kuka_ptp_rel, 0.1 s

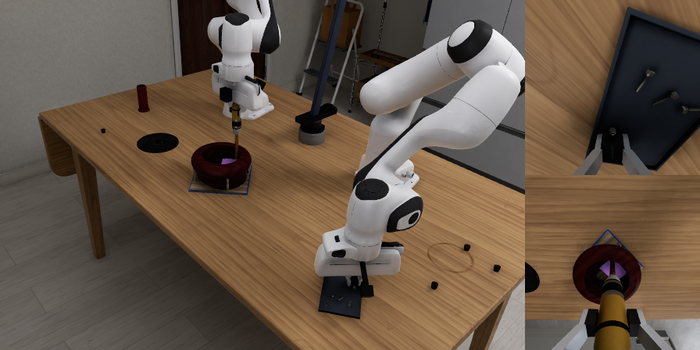R joints 35 -1 15 136 0 45 50, 379 19 232, 1 0 -100, 0 100 0, 30. L joints -90 48 53 131 -66 40 -115, 477 601 16, -3 -4 -100, 79 -62 0, 2. Camera 1236 1090 859, -57 -63 -53, -75 66 3

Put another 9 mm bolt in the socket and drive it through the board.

R: PTP_REL {A1 -0.01, A2 0.06, A3 0.00, A4 0.13, A5 -0.02, A6 -0.18, A7 0.00}
R: GRIP(0.0)
L: GRIP(0.0)
